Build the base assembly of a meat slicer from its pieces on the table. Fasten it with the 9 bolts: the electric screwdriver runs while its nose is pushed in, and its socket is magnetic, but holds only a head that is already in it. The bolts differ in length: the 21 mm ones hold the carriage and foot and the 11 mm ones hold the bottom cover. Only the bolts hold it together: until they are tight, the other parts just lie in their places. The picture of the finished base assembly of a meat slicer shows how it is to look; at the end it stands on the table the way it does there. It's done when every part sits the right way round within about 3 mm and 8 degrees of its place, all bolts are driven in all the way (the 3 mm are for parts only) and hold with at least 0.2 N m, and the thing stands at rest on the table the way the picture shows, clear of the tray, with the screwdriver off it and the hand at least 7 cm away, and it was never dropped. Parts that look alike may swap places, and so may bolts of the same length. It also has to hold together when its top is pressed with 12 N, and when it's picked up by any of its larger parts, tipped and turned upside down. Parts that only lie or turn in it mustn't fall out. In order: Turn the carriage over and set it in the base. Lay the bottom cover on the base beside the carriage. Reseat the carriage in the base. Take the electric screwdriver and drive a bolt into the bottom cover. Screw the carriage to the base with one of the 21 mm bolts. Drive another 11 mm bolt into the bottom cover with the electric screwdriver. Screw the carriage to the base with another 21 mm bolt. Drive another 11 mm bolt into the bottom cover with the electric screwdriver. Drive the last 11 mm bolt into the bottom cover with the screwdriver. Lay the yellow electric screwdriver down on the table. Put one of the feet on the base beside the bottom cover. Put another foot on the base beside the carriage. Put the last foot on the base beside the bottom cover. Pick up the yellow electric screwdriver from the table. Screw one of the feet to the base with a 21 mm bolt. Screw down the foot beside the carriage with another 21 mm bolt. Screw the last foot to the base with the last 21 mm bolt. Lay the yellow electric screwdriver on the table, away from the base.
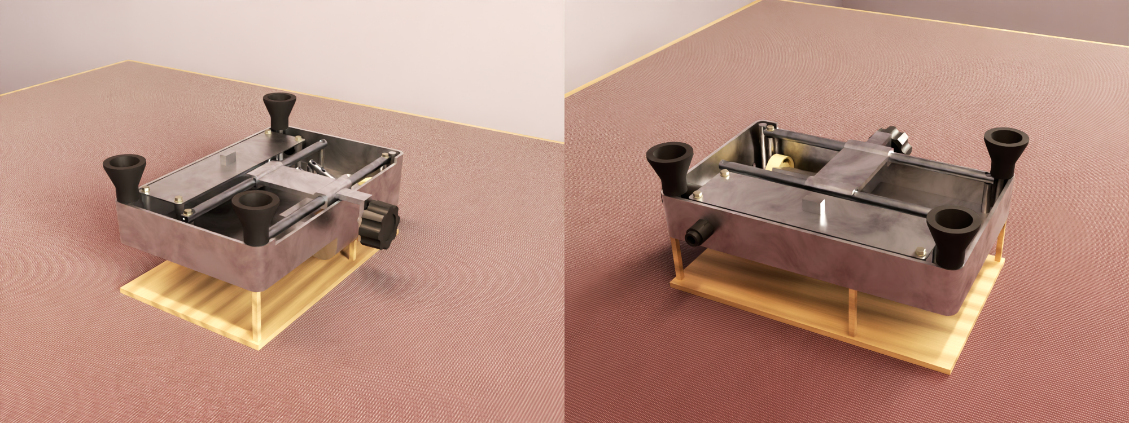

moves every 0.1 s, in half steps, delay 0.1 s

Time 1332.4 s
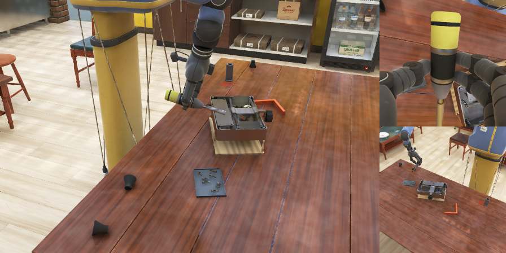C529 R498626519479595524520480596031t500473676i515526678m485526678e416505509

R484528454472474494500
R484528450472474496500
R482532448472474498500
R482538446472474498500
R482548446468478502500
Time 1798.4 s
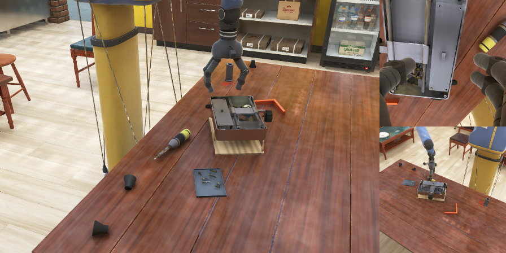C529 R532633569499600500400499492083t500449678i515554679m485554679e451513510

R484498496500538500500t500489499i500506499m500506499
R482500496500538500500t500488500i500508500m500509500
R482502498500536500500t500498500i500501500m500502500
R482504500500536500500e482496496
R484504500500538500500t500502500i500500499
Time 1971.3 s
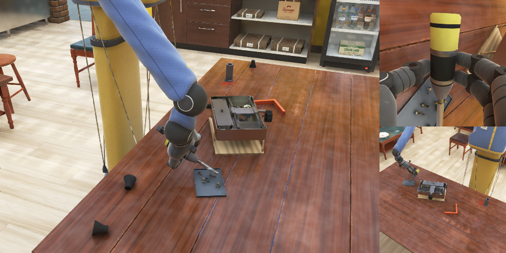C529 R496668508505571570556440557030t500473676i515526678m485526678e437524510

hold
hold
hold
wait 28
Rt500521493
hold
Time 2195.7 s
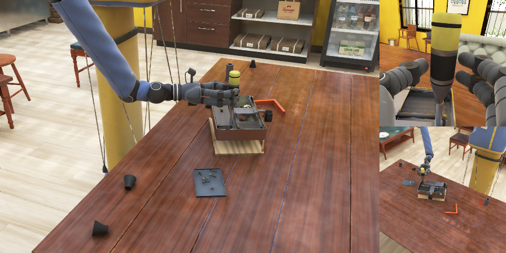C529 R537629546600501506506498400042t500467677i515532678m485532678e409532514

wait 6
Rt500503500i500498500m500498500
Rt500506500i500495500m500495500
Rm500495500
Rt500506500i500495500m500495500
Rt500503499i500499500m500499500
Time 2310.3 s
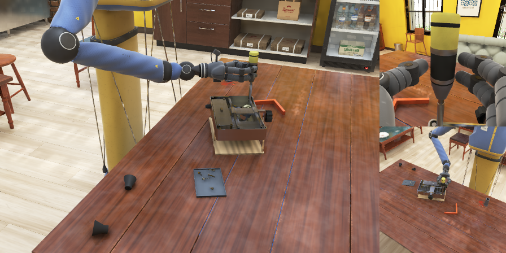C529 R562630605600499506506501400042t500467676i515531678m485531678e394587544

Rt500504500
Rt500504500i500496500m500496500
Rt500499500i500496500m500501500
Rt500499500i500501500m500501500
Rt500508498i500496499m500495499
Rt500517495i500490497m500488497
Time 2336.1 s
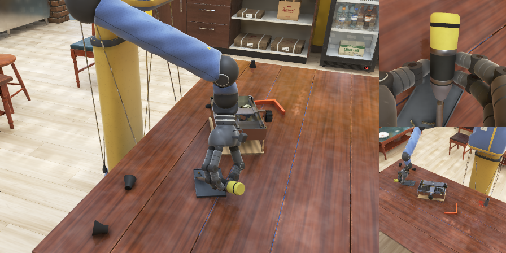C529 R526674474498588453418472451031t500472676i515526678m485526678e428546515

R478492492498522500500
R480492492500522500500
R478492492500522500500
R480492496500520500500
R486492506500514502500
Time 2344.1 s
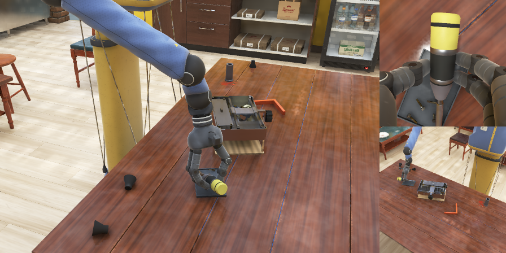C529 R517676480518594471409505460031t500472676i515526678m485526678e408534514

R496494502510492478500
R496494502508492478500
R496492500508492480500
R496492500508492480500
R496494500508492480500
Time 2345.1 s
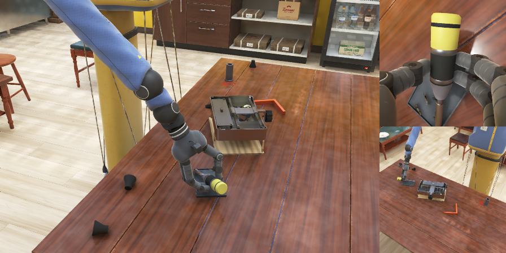C529 R516676480553584490423542452031t500473676i515526678m485526678e397524514

R498496500508492480500
R498498500508492480500m500484495
R498496500508492480500
R494498500508494480500
R496496502504496486500
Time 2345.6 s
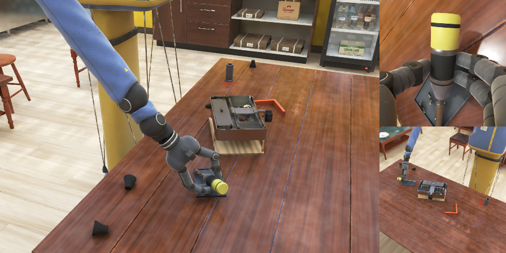C529 R517676479567574501435558451031t500473676i515526678m485526678e395526515

hold
hold
R498494502500500500500
hold
hold
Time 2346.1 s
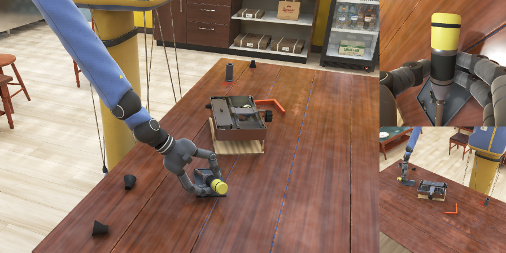C529 R516676479571570503440563451031t500473676i515526678m485526678e395528515

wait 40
Ri500484495
hold
hold
hold
hold
hold
hold
R500492502
R502488498
R506482496
R508474498496500498500
R510468504494500498500
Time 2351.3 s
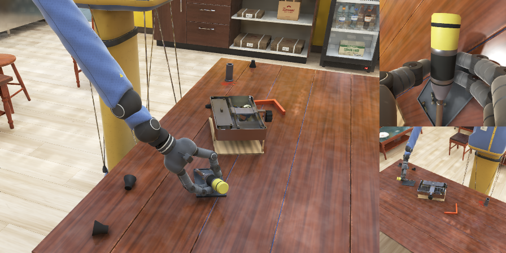C529 R517675479571570503440563451031t500473676i515526678m485526678e395527515

R510466506494500498500
R510472506494500496500
R506484506
hold
hold
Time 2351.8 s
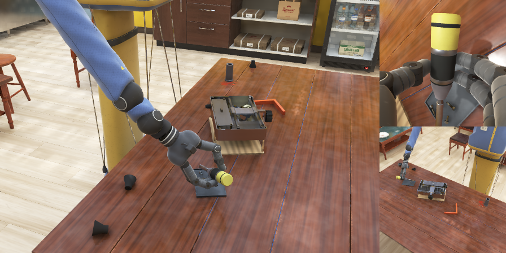C529 R520669479573569500441562448031t500473676i515526678m485526678e394523515

R498494502
hold
Rt500520493
hold
hold
hold
Rm500483494
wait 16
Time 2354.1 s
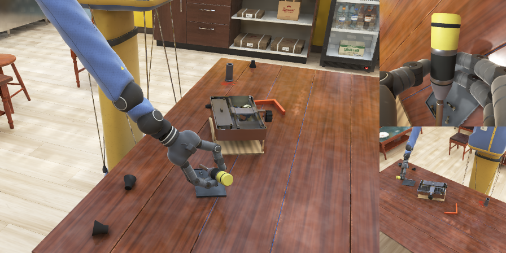C529 R520669479573569500441562448031t500473676i515526678m485526678e394523515

hold
hold
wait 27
R498492504502500500500
R498488508508506500500
R500484512516512498500
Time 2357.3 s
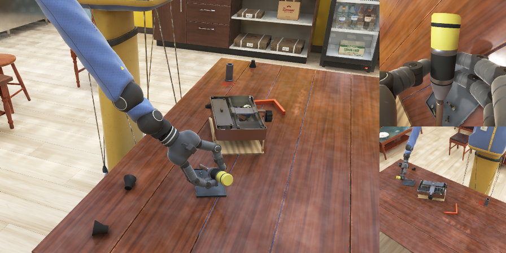C529 R520669479573569500441562449031t500473676i515526678m485526678e394523515

R500480516522518496500
R498478516526520494500
R496476518528522494500
R496478520530522496500
R498478518530522494500
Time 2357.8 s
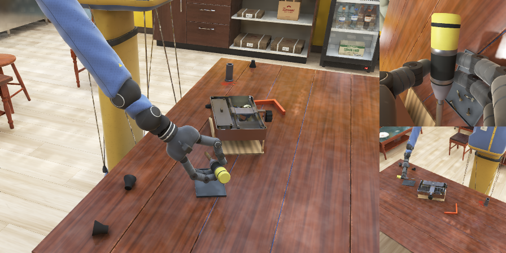C529 R520665483575566502437573473031t500473676i515526678m485526678e392520515

R498478516530522494500
R496478518530522494500
R498476518530522496500
R498476520528522496500
R498478520528522494500
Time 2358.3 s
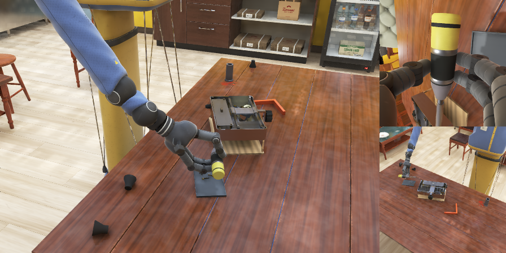C529 R520660487579562504438578508031t500473676i515526678m485526678e391517515

R500480520530522494500
R502480518532520496500
R500480516532520496500
R498480516532518496500
R498480518532518496500
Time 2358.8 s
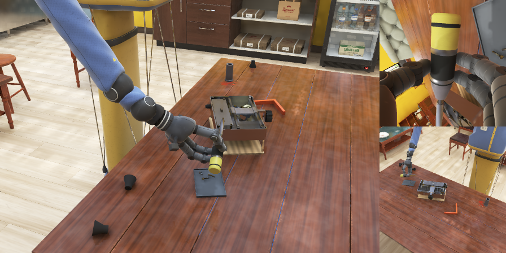C529 R520656492582557505446573542031t500473676i515526678m485526678e390515515

R500478518532518496500
R500480518532518496500
R498480516532518496500
R496482516532518496500
R498482518532520496500
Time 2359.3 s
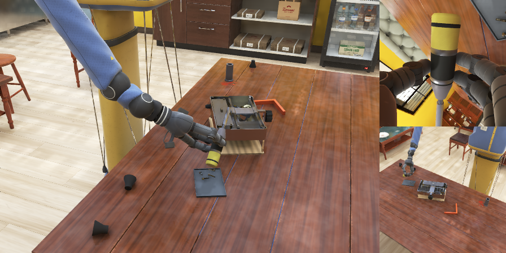C529 R520652496585552507459557571031t500473676i515526678m485526678e389512515

R500480520532520496500
R500480518532518496500
R500482518534516496500
R500482518534516496500
R500482518534516498500
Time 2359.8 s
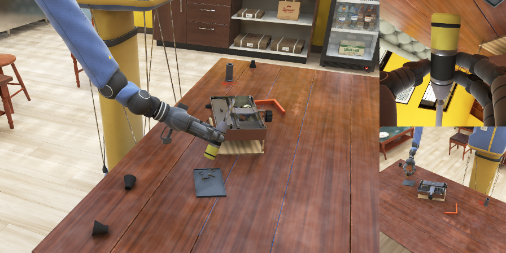C529 R520648500588547508475533591031t500473676i515526678m485526678e389511515

R498482516534514498500
R498482516534514496500
R498480516534514496500
R498482516534514498500
R498482516534514498500
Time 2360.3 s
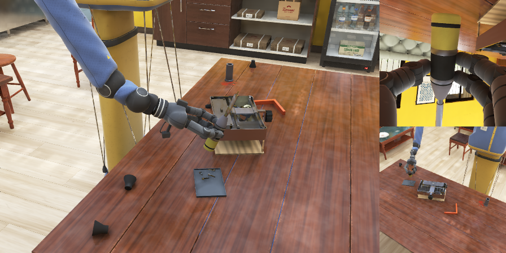C529 R520644504590542510489501599031t500473676i515526678m485526678e389510515

R500482518534514498500
R500482518534514498500
R500482518534516496500
R498482518534516496500
R498482516534514498500
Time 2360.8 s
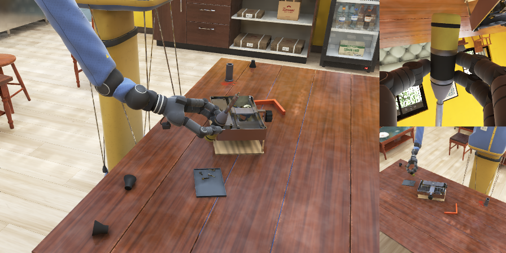C529 R521640508592538510502469595031t500473676i515526678m485526678e388510515

R500484516534512498500
R500484518536510498500t500520493
R500484518536510498500
R500482516534510498500
R498484518536510498500
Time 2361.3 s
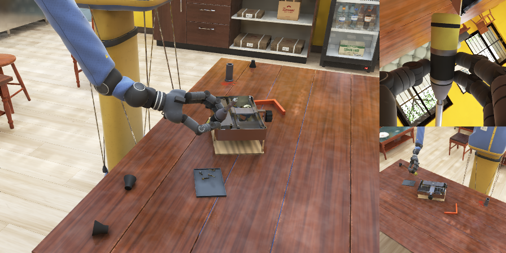C529 R521636512594533511512440579031t500472676i515526678m485526677e388509515

R498482518536512498500
R498482518536512498500
R500482518536510498500
R500484518536510498500
R500484518536510498500
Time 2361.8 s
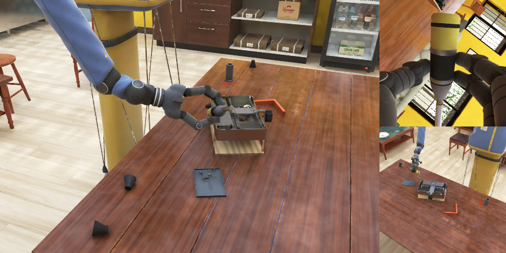C529 R521632516595528511518417553031t500472676i515526678m485526677e388509515

R498484518536510496500
R500484518534510498500m500484495
R500484518536510498500
R500484516536508498500
R496486516536506498500
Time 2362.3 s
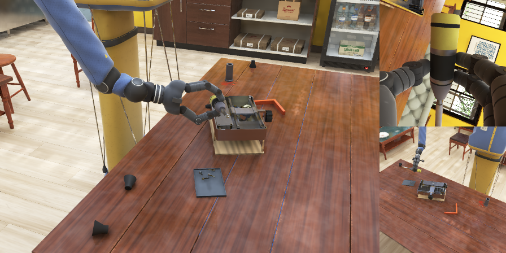C529 R522629520597523510520404520031t500472676i515526678m485525677e388510515

R498484516536506498500
R500484518536506498500
R500484518536506498500
R500486518536508498500
R500488518538508498500
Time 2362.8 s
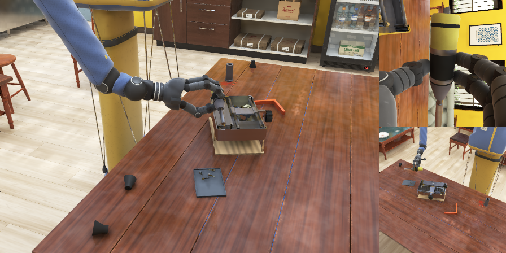C529 R521626524598518511519403485031t500472676i515526678m485525677e388511515

R500486518538506498500
R500486518536506498500
R500486518536506498500
R500484516536506498500
R500484516536506498500
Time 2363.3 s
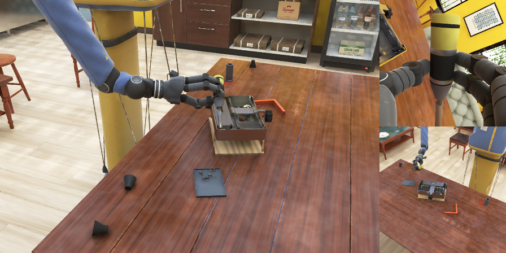C529 R522623528599513510516414451031t500472676i515526678m485525677e387514516

R498486518536504498500
R498488518538504498500
R498488518538504498500
R498488518536502496500
R498488518536502496500
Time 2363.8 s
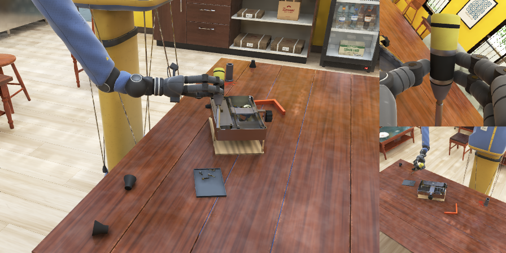C529 R522621532599508509512437423031t500472676i515526678m485525677e387516516

R498490520538502498500
R498490520538504498500
R500488518536504498500
R500490518536502498500
R500490518536502498500
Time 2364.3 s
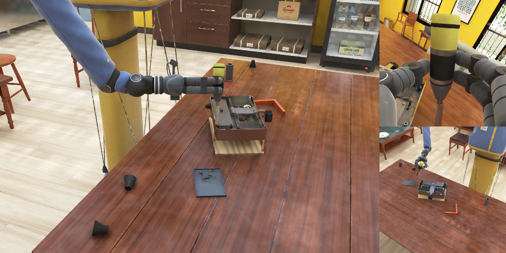C529 R522619536600503508509467406031t500472676i515526678m485525677e387519517

R500488518536502498500
R500490518532502498500
R498504522522502498500
R498518524512502498500e504534504
R498524522
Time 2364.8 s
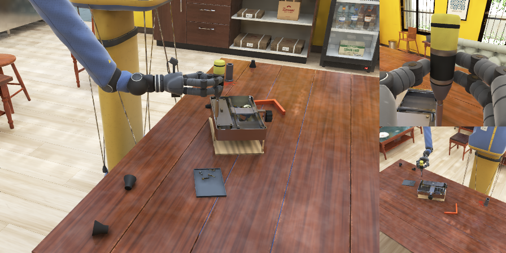C529 R522618540600499507507496400031t500472676i515526678m485526677e386523517

R500520516502500500500
R498512512
R498500506
hold
hold
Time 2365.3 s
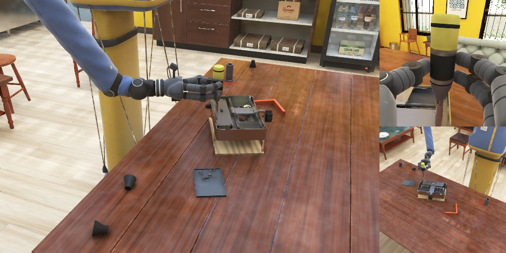C529 R522623543600499506506500400031t500472676i515526678m485526677e387529518

hold
hold
Rm500485495
hold
hold
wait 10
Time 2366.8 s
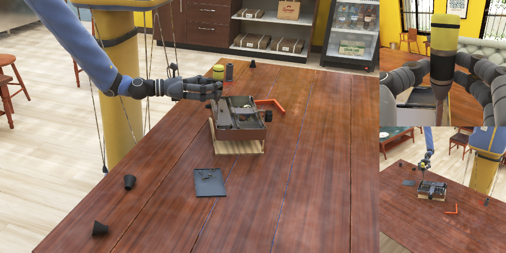C529 R522623543600499506506499400031t500472676i515526678m485526677e387528518

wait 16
Rt500521492
hold
hold
hold
hold
hold
hold
hold
hold
hold
hold
hold
hold
hold
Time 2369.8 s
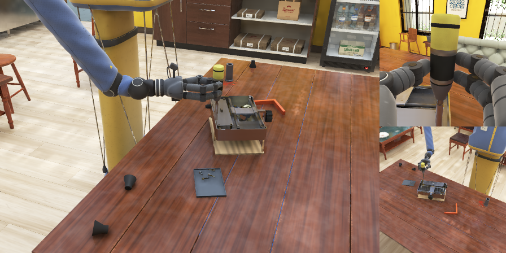C529 R522623543600499506506499400031t500472676i515526678m485526677e387528518

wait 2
R502498506
R510502512500500498500
R516506516
R514508514
R506506508
hold
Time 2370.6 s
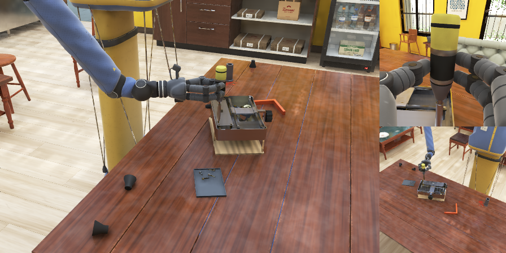C529 R525625545600498506506499400031t500472676i515526678m485526677e387533519

hold
hold
R500496502
hold
hold
hold
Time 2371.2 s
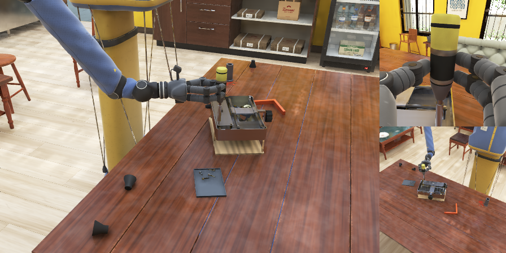C529 R525626545600498506506499400031t500472676i515526678m485526677e387533519

hold
hold
hold
hold
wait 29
R500496502
